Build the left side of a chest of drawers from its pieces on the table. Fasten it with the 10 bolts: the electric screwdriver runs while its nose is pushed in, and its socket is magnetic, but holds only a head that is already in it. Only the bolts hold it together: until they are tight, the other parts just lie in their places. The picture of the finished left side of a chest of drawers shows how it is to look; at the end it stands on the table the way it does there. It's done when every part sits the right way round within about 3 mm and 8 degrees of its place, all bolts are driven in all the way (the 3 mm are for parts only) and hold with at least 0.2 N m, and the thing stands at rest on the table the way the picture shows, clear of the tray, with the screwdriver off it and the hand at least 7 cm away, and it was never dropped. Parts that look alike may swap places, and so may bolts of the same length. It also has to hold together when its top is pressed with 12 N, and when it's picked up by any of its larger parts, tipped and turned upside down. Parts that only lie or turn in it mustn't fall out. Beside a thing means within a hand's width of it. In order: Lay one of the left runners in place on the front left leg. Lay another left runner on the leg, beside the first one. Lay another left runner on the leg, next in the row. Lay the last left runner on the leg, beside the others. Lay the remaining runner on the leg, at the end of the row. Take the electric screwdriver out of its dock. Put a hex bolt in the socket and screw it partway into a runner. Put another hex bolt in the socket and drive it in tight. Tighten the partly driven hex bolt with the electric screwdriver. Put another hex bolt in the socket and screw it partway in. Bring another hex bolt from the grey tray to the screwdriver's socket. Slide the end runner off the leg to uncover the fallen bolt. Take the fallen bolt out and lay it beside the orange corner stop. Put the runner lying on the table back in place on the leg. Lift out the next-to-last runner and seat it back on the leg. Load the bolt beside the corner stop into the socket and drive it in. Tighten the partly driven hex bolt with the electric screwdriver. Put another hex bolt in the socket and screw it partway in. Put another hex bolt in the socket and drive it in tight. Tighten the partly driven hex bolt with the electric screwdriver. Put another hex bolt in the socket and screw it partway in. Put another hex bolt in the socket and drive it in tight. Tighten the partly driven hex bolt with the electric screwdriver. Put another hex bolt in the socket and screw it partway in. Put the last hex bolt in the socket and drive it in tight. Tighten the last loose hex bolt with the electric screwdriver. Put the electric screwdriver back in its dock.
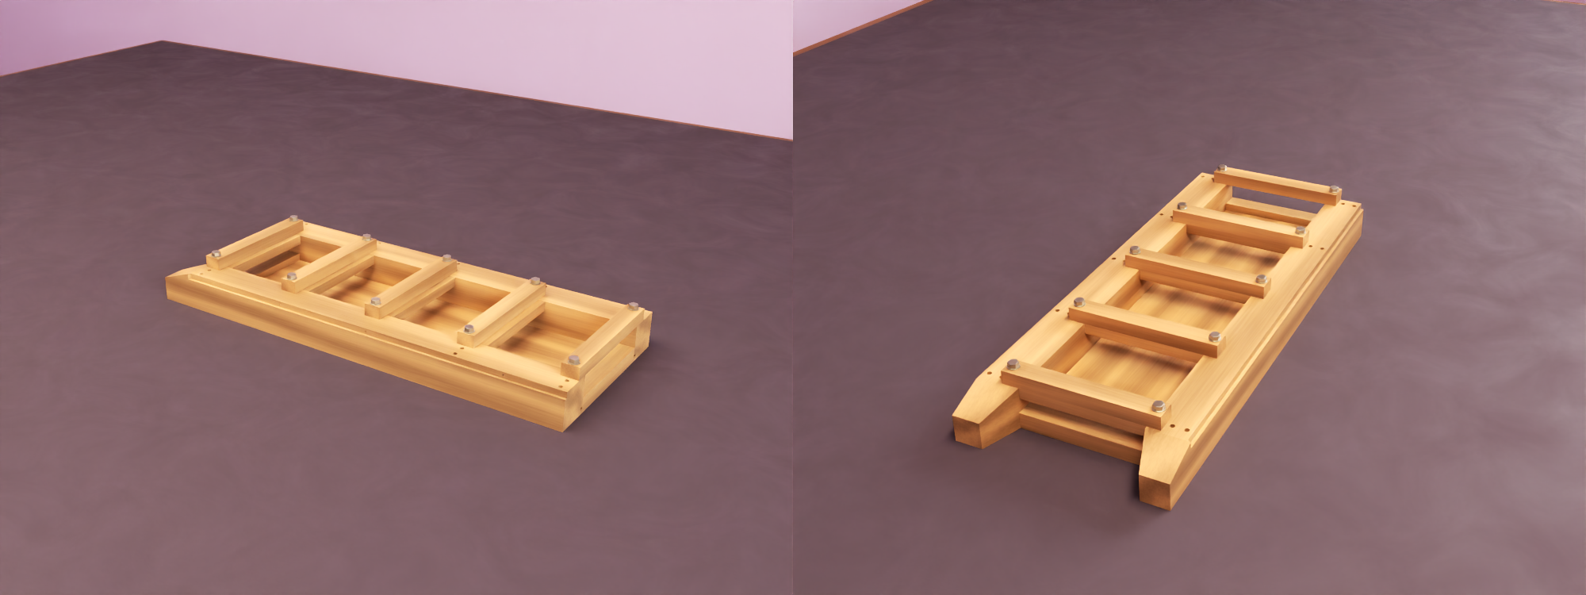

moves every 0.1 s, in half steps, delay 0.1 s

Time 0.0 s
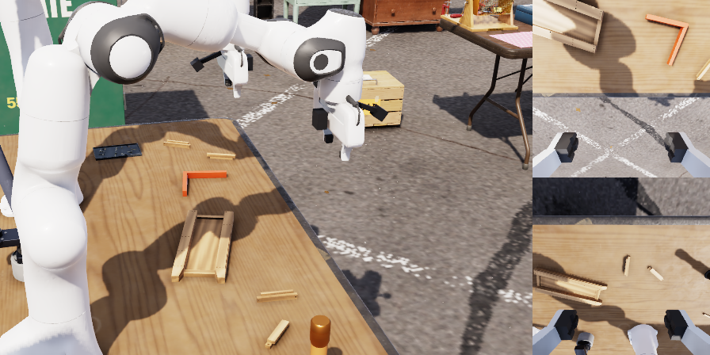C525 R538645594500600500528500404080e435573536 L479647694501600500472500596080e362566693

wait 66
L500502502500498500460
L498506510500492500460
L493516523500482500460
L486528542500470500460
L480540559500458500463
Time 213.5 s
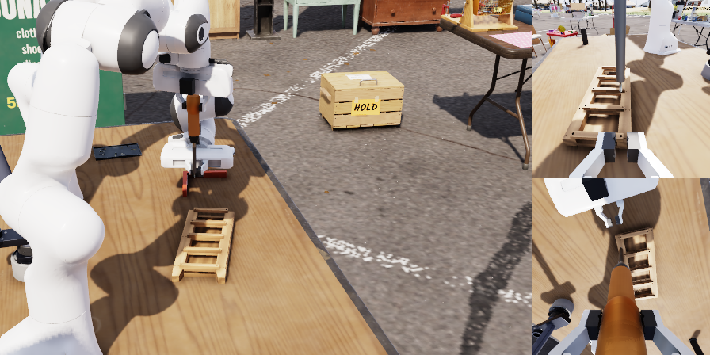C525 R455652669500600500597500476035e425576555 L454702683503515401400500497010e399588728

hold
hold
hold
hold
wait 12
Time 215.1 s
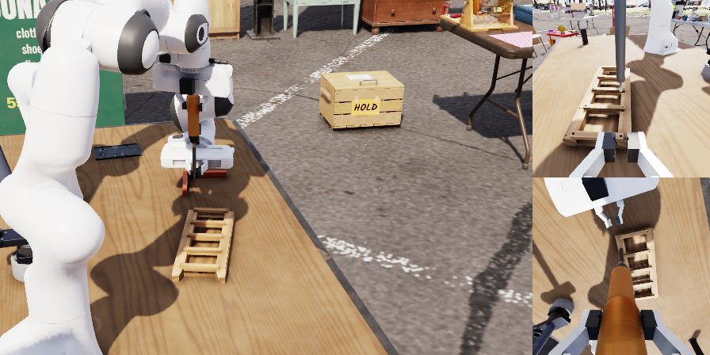C525 R455652669500600500597500476035e425576555 L454702683503515401400500497010e399588728

hold
hold
hold
hold
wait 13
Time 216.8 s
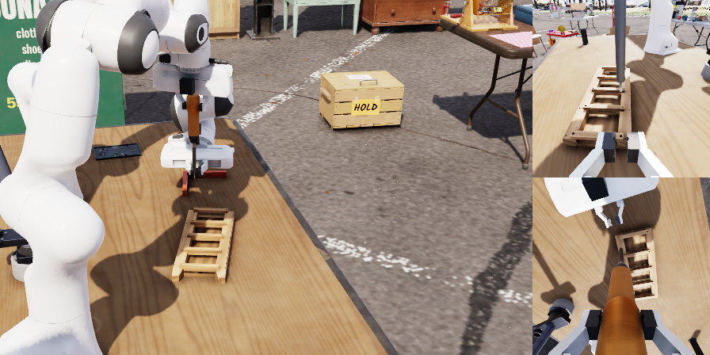C525 R455652669500600500597500476035e425576555 L454702683503515401400500497010e399588728

hold
hold
hold
hold
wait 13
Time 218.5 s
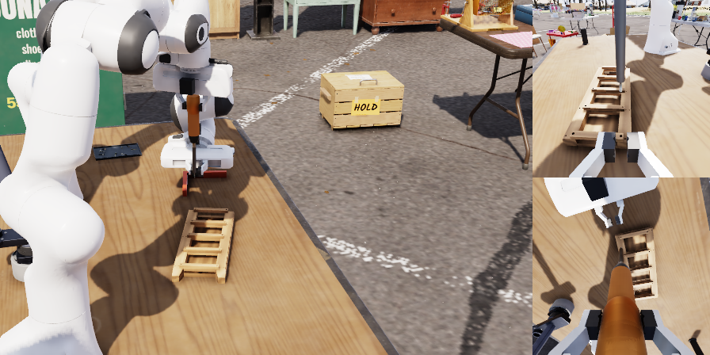C525 R455652669500600500597500476035e425576555 L454702683503515401400500497010e399588728

hold
hold
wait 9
R501500494
R503504484
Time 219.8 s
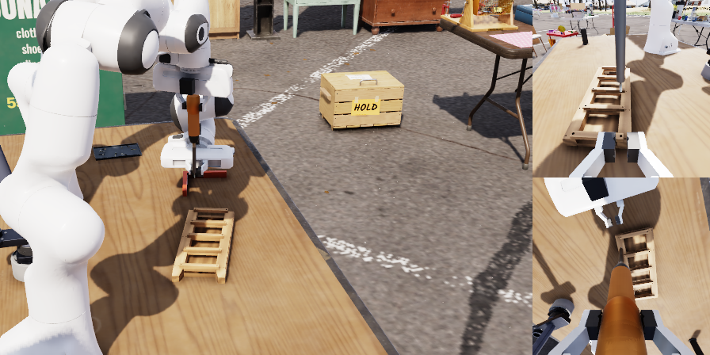C525 R455652669500600500597500476035e425576555 L454702683503515401400500497010e399588728

R506510469
R509516451
R513522433
R517528422
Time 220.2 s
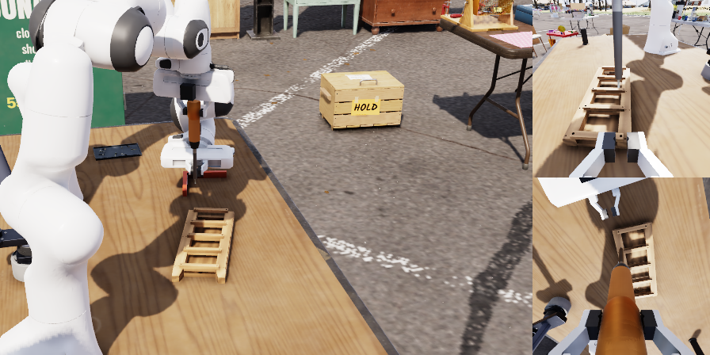C525 R457655661500600501597500476035e421573549 L454702683503514401400500497010e399588728

R519530414500500500500
R519532410
R519530410
R517528412
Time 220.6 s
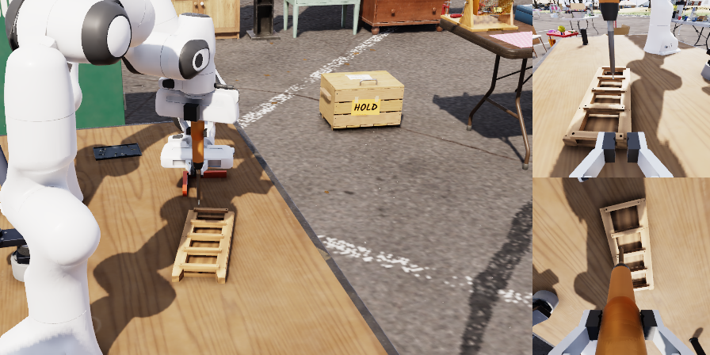C525 R461662643500600501597501476035e413569539 L454702683502514401400500497010e399588728

R516526419
R513524433
R510520449
R506512467
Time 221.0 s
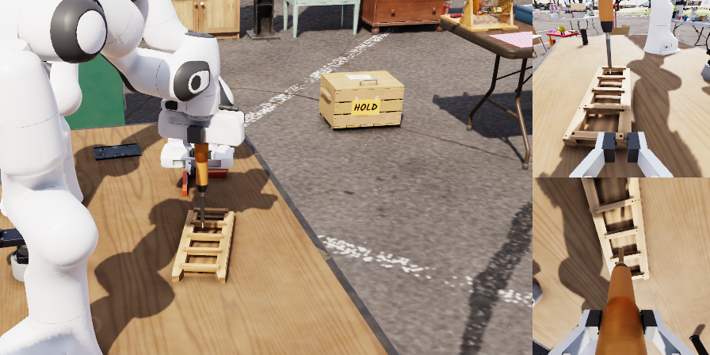C525 R464668627500600501597501476035e407567533 L454702683503514401400500497010e398588728

R503506482
hold
R498498498500500500500
hold
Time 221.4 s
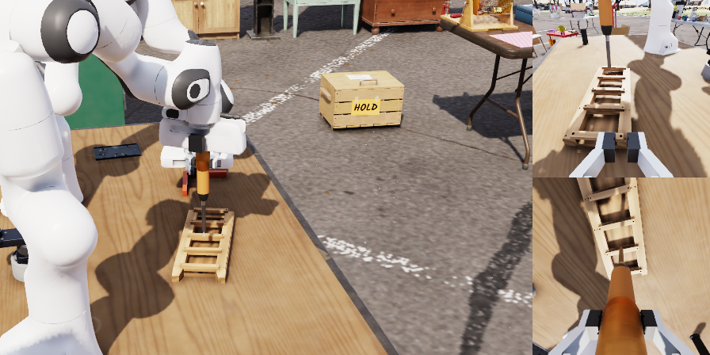C525 R465669623500600501597500476035e406567532 L454702683503515401400500497010e399588728

R500498500
hold
hold
hold
hold
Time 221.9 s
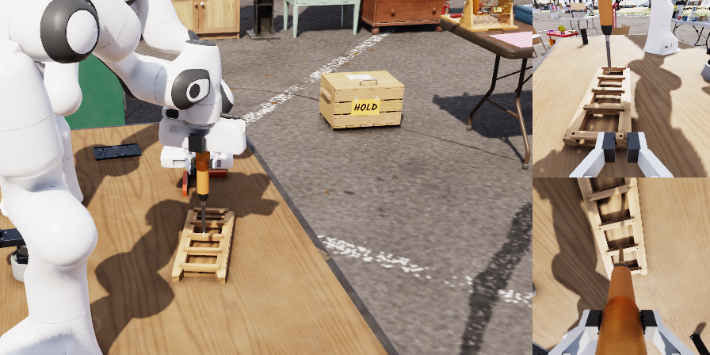C525 R465669623500600501597501476035e406567532 L454702683503515401400500497010e398588728

hold
hold
hold
hold
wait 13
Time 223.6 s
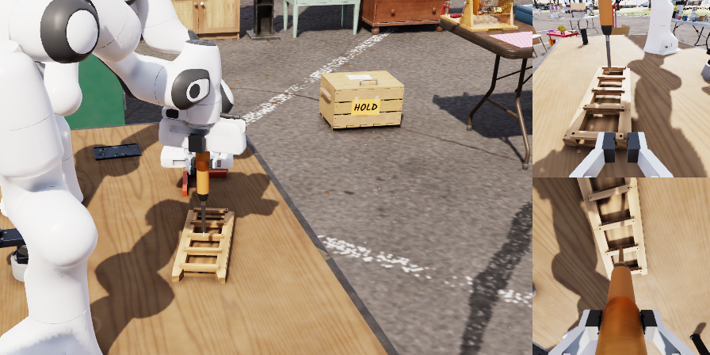C525 R465669623500600501597501476035e406567532 L454702683503515401400500497010e398588728

hold
hold
hold
hold
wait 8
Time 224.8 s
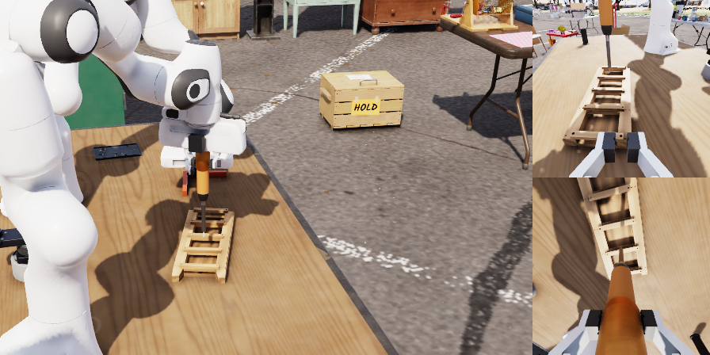C525 R465669623500600501597501476035e406567532 L454702683503515401400500497010e398588728

hold
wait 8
R500498498 L500500498500500498524
R506494491 L503502493505500495500
R514490480 L505504485512502490500
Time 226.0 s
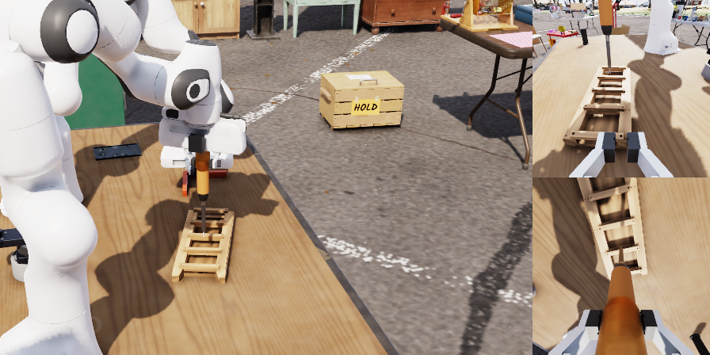C525 R465669623500600501597501476035e406567532 L455702683503515401400501497010e398587727

R525482464 L512506472520504481500
R534476450 L517508456525506474500
R543472435 L519510443533510466500
R549474424 L519514432538514462500
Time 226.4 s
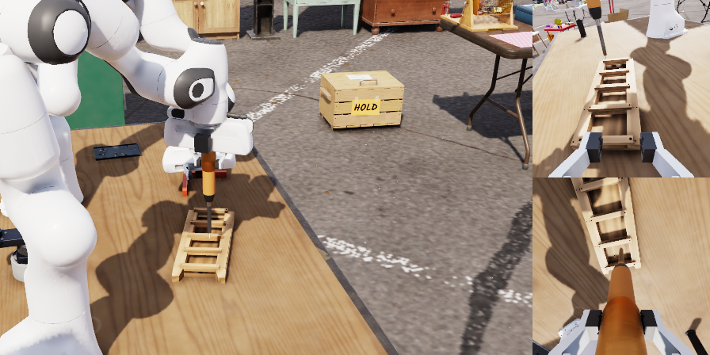C525 R471665614500600501597501477035e402566527 L457704675503530405401516502034e398583719

R554478419 L516514426540518461500
R553486416 L513514423540520461500
R551492414 L509514424542522463500
R549494416 L503514423541526465500
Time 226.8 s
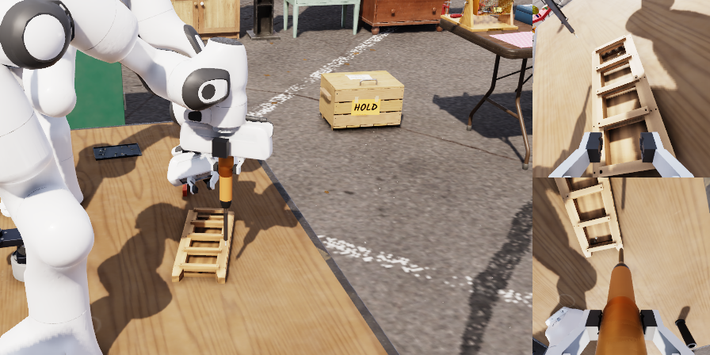C525 R482662596500600501597501477035e398566522 L461707660502555416412540524034e396579706

R545496413 L503510421541528467500
R542498410 L504508417541530469500
R538498408 L502508417542532471500
R534500407 L500510416542534473500
